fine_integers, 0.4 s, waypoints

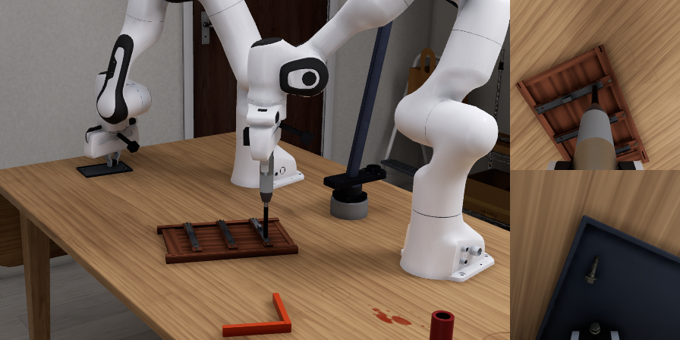R 359 -706 15, 0 0 -100, 95 32 0, 2. L 323 72 213, -1 2 -100, 71 71 0, 32. Camera 1359 1529 774, -54 -78 -31, -83 56 2
35858,-70589,1512,18275,25553,32,181,32295,7201,21271,-11926,-28866,-156,3216

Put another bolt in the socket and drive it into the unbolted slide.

35811,-70646,1598,18459,25413,28,0,32295,7201,20871,-11928,-28862,-125,0
